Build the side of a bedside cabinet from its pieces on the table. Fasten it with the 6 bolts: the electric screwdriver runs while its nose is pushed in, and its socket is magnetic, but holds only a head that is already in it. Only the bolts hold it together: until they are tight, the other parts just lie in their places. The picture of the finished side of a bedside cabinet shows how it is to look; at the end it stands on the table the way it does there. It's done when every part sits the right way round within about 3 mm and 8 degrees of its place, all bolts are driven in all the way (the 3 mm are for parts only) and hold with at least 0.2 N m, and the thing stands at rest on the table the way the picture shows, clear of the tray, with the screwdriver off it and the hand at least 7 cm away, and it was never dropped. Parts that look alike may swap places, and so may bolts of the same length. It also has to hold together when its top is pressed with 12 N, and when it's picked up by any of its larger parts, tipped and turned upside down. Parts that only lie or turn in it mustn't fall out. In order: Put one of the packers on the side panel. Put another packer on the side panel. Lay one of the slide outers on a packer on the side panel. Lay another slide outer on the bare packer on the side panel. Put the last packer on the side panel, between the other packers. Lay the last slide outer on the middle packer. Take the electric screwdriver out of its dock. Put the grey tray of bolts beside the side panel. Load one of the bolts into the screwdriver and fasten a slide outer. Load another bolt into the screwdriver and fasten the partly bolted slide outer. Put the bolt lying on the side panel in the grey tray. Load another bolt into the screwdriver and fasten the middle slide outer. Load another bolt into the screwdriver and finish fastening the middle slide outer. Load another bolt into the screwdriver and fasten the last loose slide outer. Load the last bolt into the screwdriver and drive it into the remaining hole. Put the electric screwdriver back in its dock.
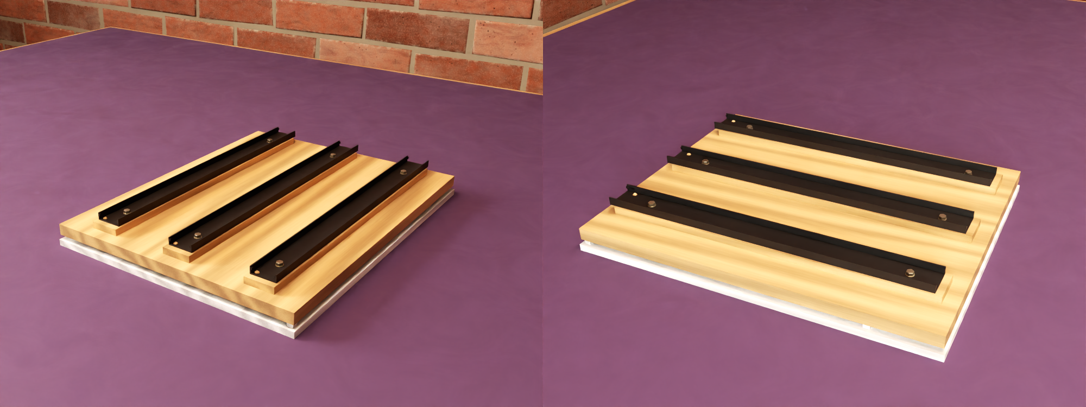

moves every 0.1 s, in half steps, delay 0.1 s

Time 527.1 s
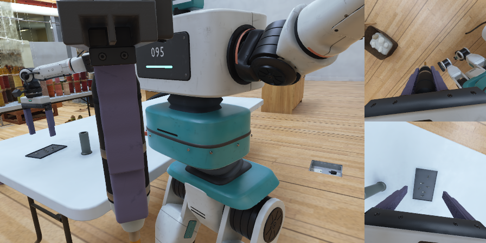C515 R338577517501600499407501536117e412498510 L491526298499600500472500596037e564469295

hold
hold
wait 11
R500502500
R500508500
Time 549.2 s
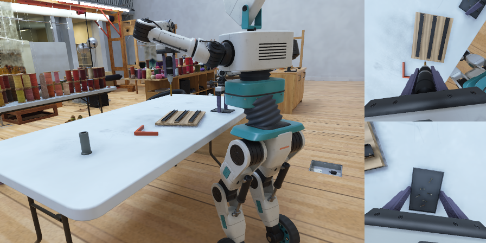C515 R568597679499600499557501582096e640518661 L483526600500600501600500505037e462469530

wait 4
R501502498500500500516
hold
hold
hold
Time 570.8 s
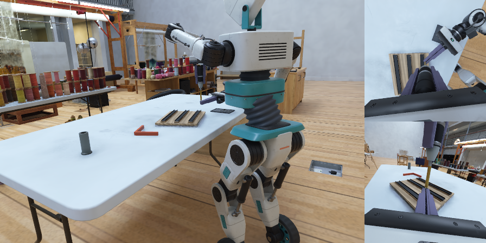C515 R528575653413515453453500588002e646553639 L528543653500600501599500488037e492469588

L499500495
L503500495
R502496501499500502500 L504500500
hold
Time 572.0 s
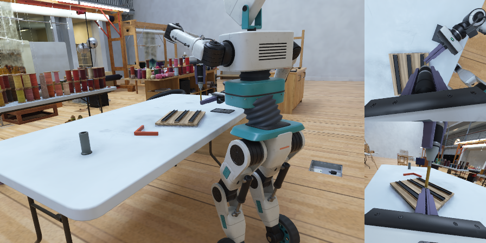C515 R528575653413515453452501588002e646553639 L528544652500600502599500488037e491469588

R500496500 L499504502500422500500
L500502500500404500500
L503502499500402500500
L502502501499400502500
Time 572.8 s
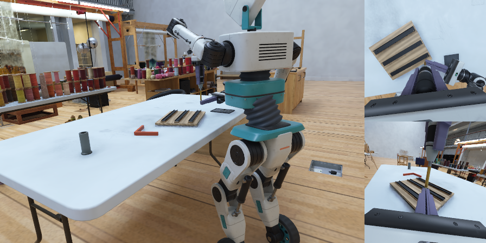C515 R528575653413515453453501588001e646554640 L529544653499600500558500582037e496463587

L500502500500484500500
L500502500500498500500
L502502501500524500500
L501502498500516500500
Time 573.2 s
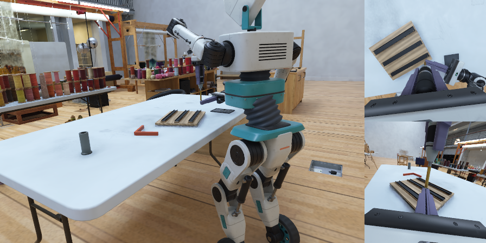C515 R528575653413515453453501588001e646554640 L529544653499600500559500580037e495464587

L500502500500496500500
L500500500500492500500
hold
L503502499502500501500
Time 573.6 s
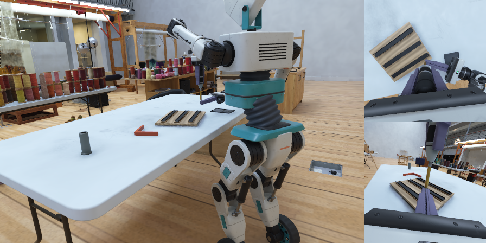C515 R528575653413515453453501588001e646554640 L529544653500600500562500579037e495464587

hold
hold
hold
hold
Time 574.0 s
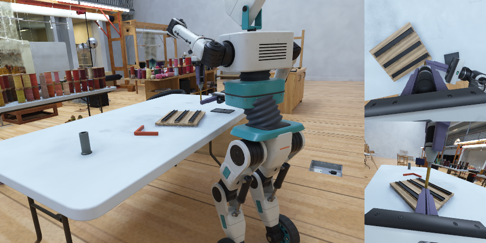C515 R528575653413514453453501588001e646554640 L529544653499600501562500579037e495464587

L500500500
R500500500500500500514
R500500500500500500512
hold
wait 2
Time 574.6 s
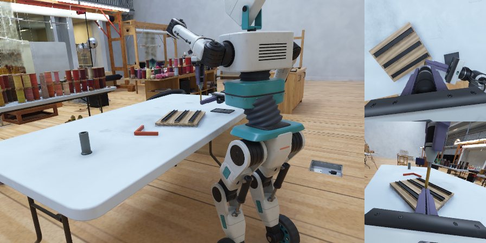C515 R528575653413514453453501588009e646554640 L529544653499600501562500579037e495464587

hold
hold
R506500501
R511500504
R518500509
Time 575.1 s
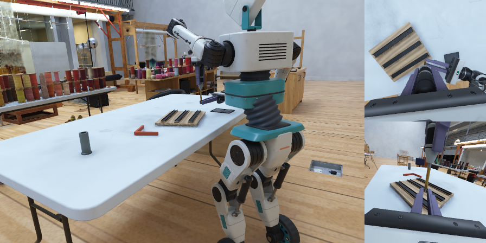C515 R528575653413514453453501588013e647554640 L529545653499600501562500579037e495464587

R523500512
R527500514
R525500513
R518500509
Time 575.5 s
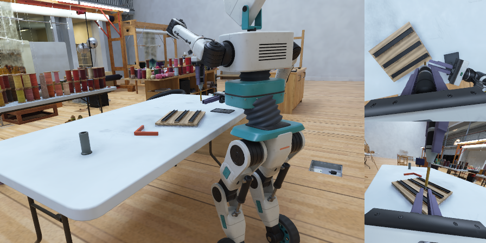C515 R533575656413514453453500588013e650553640 L529545653499600501562500579037e495464587

R510498506
hold
hold
hold
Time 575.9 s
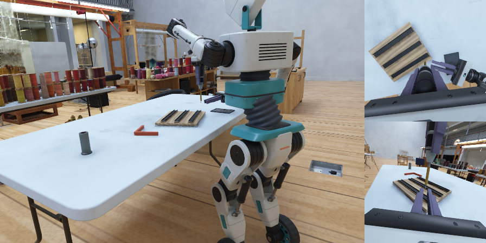C515 R536575657413514453453501588013e651553640 L529545653499600501562500579037e495464587

hold
hold
hold
hold
hold
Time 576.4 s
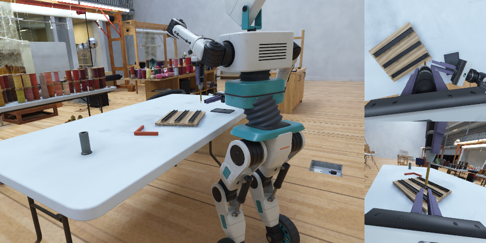C515 R536575657413514453453501588013e651553640 L529545653499600501562500579037e495464587

hold
hold
hold
hold
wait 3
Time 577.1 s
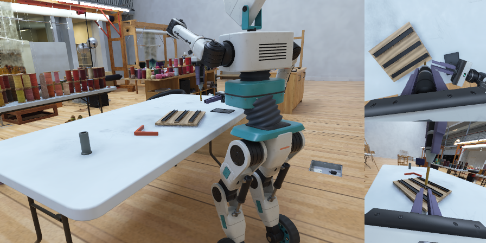C515 R536575657413514453453501588013e651553640 L529545653499600501562500579037e495464587

hold
hold
hold
hold
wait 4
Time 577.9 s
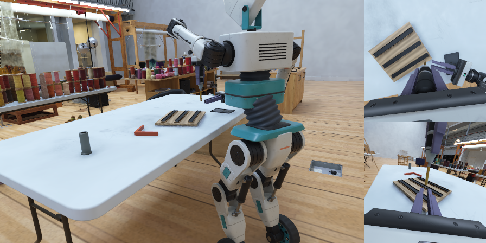C515 R536575657413514453453501588013e651553640 L529545653499600501562500579037e495464587

hold
R502500501494502494500 L492498502500506500500
R505498503489504487500 L481500505500512500500
R510494506481506474500 L464504509500522500500
R514492508471510464500 L449504511500534500500
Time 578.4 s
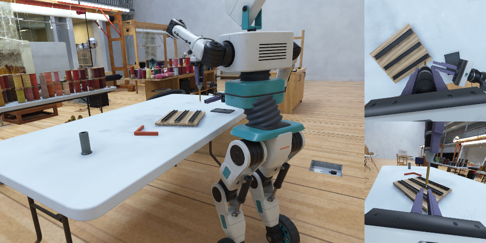C515 R536574658413517454454506589013e652552641 L527545653499600501565500576037e494465587

R516490512463516452500 L435506515500544500500
R520488514459520445500 L424508517500550500500
R524488514457524444500 L420508520500550500500
R524488514457528444500 L420508520502552501500
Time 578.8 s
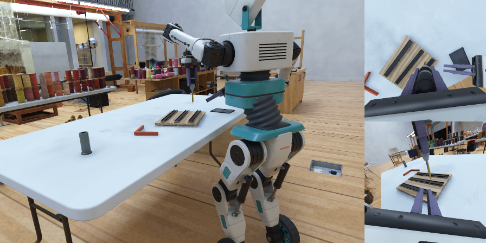C515 R540572660417535457473543586013e658542647 L513547656500600501586500551037e489470586

R524488514459532445500 L422510521502554501500
R524488514460536446500 L422510521500552500500
R523488516464540448500 L428512519502548501500
R523488516466544449500 L439514517501542503500
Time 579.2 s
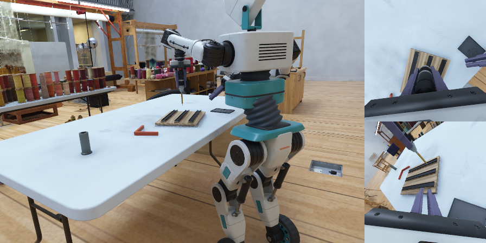C515 R545570664426556462517571569013e661530654 L495550661501600500599499514037e487477587

R524490514467546450500 L456514511501532503500
R527496517470548449500 L472514508502522501500
R527506517472552450500 L484510504
R524514514475556452500 L495508501500502500500
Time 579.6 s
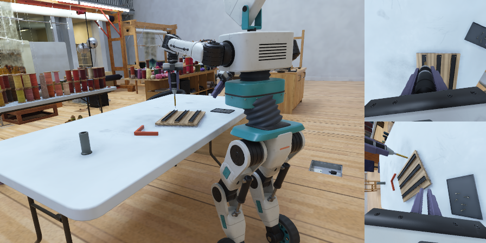C515 R551568667440574470564567536013e660519658 L484553663500600501599500489037e487482589

R525520517479558454500
R525526517482558456500
R525528517485562458500 L500496500
R526528518489564461500e476474509
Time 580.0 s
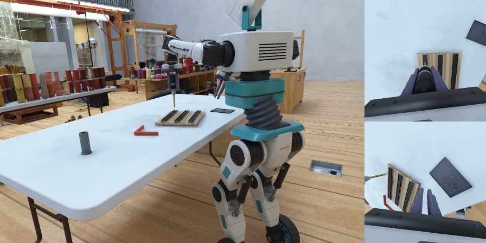C515 R556573671457588479590542492013e656513661 L483555664500600501599500488037e488483590

R527526517492564463500
R527526517494566464500
R527526517498568464500
R527526517502568466500
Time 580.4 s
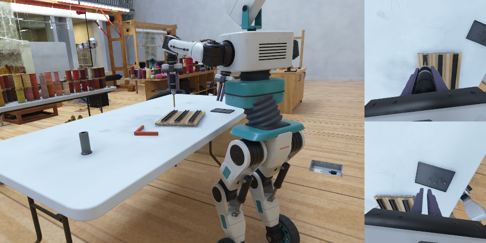C515 R563580676479597490579511440013e648508663 L483555664500600501599500488037e488483590

R524524514505562473500
R519518511506552478500
R514512508506538483500
R510508506503526488500
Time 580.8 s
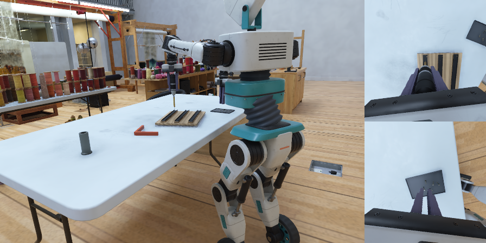C515 R568584679495600499550501414013e644508663 L483555664500600501599500488037e488483590

R505504503
R502502501501504498500
R501500498
hold
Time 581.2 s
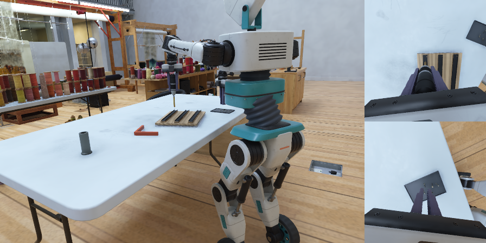C515 R569585680501600501539500408013e641508663 L483555664500600501599500488037e488483590

hold
hold
hold
hold
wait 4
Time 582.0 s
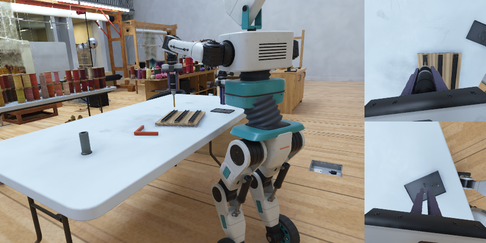C515 R569585679501600501539500408013e641508663 L483555664500600501599500488037e488483590

hold
hold
hold
hold
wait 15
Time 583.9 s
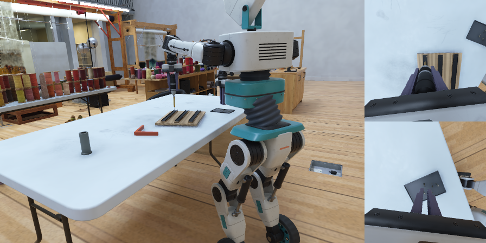C515 R569585679501600501539500408013e641508663 L483555664500600501599500488037e488483590

hold
hold
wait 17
R500504500500498500500 L500500500
R499508502500496500500 L501504498
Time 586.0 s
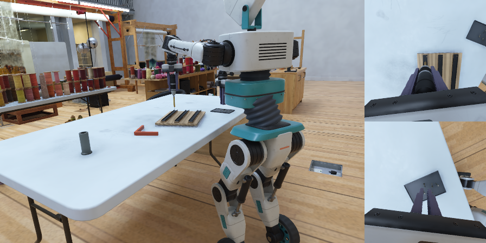C515 R569585679501600501539500408013e641508663 L483555664500600501599500488037e488483590

R499518502500492500500 L501510498
R500526500500488500500 L499516497
R502530501500486500500 L499516497
R499532502502486501500 L498512499
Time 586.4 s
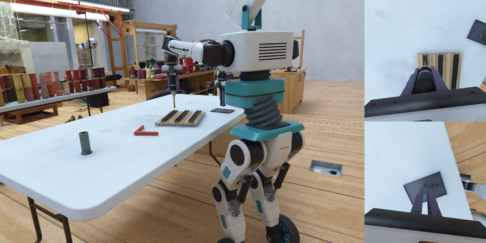C515 R569589680501600501545500411013e641509663 L483557663500600501599500488037e487484589

R499530502502488501500 L500508500
R499522502 L500506500
R499516502499498502500 L500506500
R500512500 L499506502
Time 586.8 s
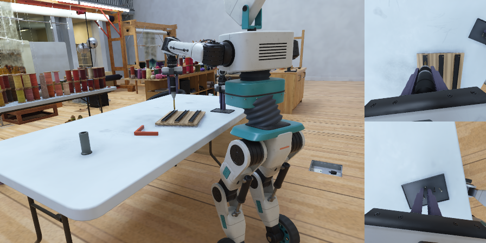C515 R569595680501600501552501414013e640512662 L483559663500600501599500488037e487485590

R500508500
R499504502500500500487 L499504497
R499504502 L502504497
L505506499
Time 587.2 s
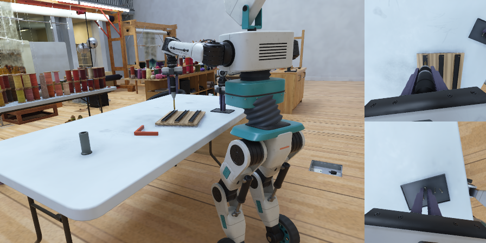C515 R569597680500600501552500415013e640513662 L483560663500600501599500488037e487485589

L505506503
L501506505498502499500
L498506503
L496504500
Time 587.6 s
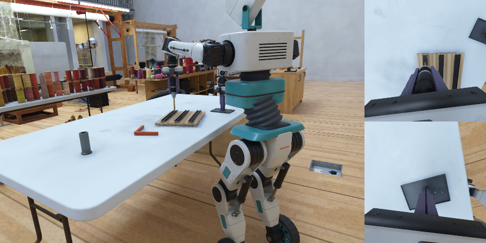C515 R569597680500600501552501415002e640513662 L483560663499600501599501488037e487485590

L498504496
L501504494
L505506496
L506506501
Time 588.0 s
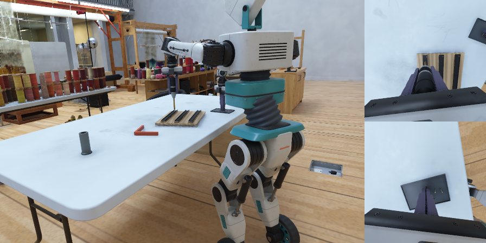C515 R569597680500600501552500415002e640513662 L483560663500600502599500488037e486485589

hold
L502510501
L498510499
hold
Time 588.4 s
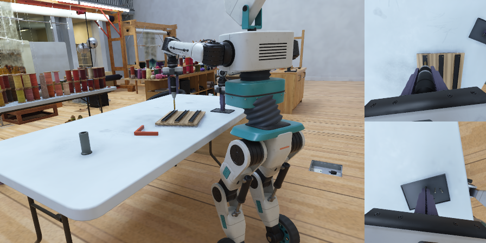C515 R569597680500600501552501415002e640513662 L483560663499600501599501488037e487485590

hold
hold
hold
L500498500
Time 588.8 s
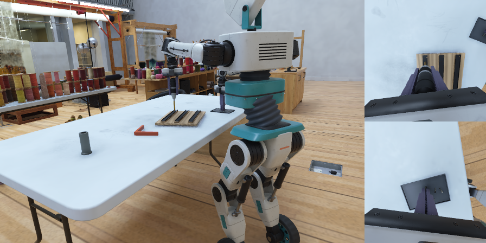C515 R569597680500600501552500415002e640513662 L483561663500600501599500487037e486486589

L500502500
L500504500
L497504501
L496504500
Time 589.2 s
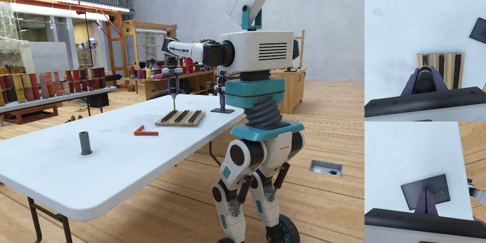C515 R569597680500600501552500415002e640513662 L483561663500600501599500487037e486486589

L500504496
L504504493
L503504499
L500504504
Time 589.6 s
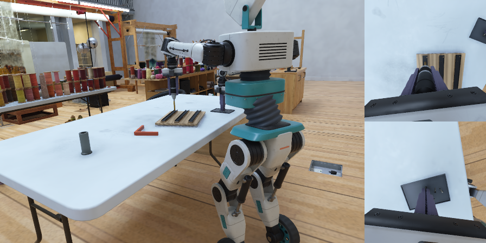C515 R569597680500600501552500415002e640513662 L483562663500600502599501487037e486486589

L498504499
L497504493
L498504496
L500504500
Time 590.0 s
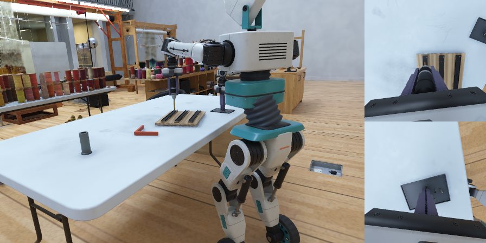C515 R569597680500600501552500415002e640513662 L483562663500600502599500487037e486486589

hold
hold
hold
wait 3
L500508500
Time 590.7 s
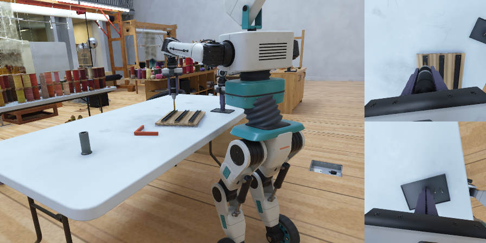C515 R569597680500600501552500415002e640513662 L483562663500600502599500487037e486486589

hold
L500508500
L501508498
L501510498
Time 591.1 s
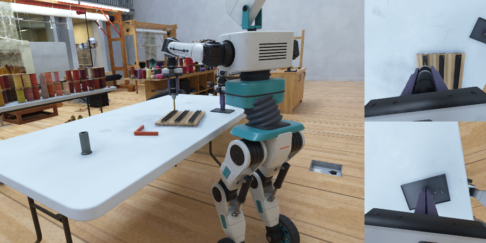C515 R569597680500600501552501415002e640513662 L483562663500600502599500487037e486486589

hold
hold
hold
L500510500
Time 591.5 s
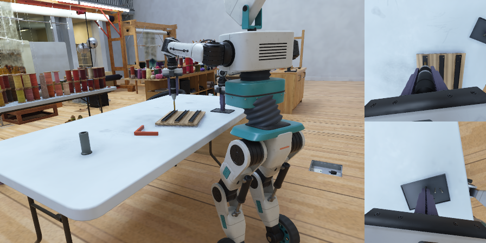C515 R569597680500600501552501415002e640513662 L483562663500600502599500488037e486486589

hold
hold
hold
L498510499
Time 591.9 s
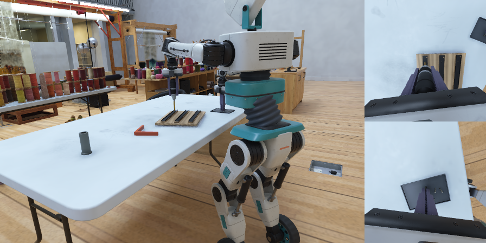C515 R569597680500600501552501415002e640513662 L483563663500600501599500487037e486487590

hold
L501510498
L501510498
hold
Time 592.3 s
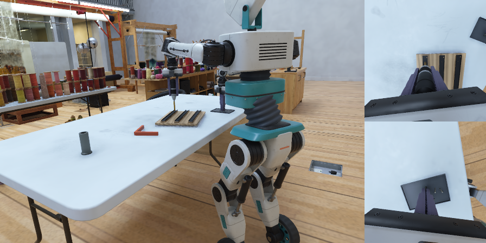C515 R569597680500600501552501415002e640513662 L483563663500600502599500488037e486487589

L498510499
hold
hold
L500510500
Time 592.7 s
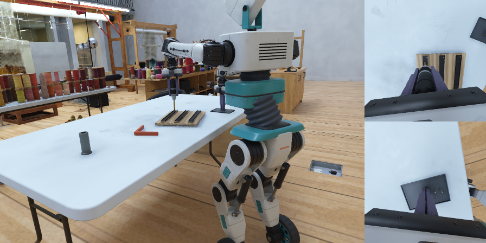C515 R569597680500600501552501415002e640513662 L483563663500600502599500487037e486487589

hold
hold
hold
hold
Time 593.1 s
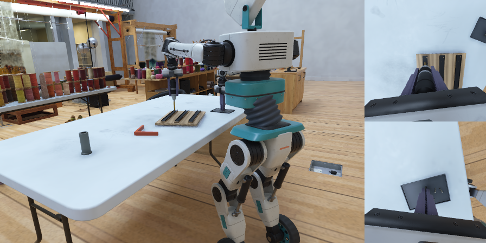C515 R569597680500600501552501415002e640513662 L483563663500600501599500487037e486487590

L501510498
hold
hold
L498510499
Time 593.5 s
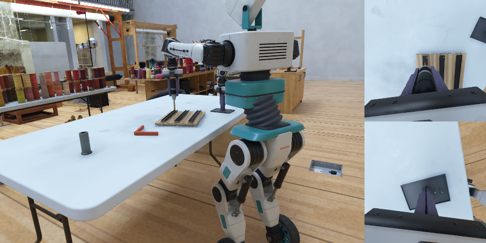C515 R569597680500600501552501415002e640513662 L483563663500600502599500487037e486487590

hold
hold
hold
L500510500
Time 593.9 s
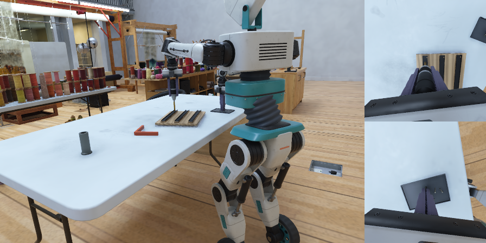C515 R569597680500600501552501415002e640513662 L483563663500600502599500487037e486487590

hold
hold
hold
L499510497
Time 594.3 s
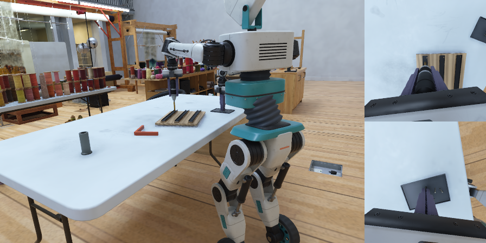C515 R569597680500600501552501415002e640513662 L483564663500600501599500487037e486487590

hold
hold
L500510500
hold
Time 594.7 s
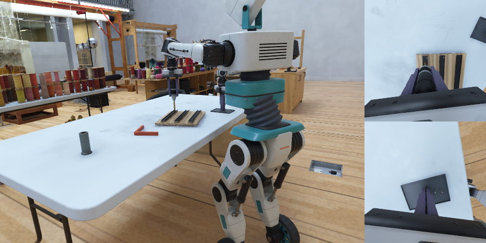C515 R569597680500600501552501415002e640513662 L483564663500600502599500487037e486487589

Le496522500
hold
hold
hold
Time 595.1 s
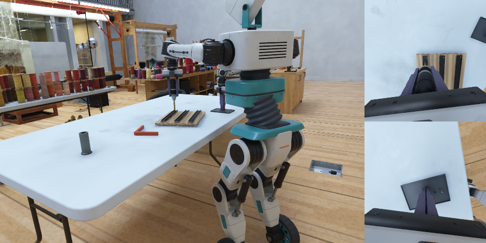C515 R569597680500600501552501415002e640513662 L483564663500600502599500488037e486489589

hold
L501510498
hold
hold
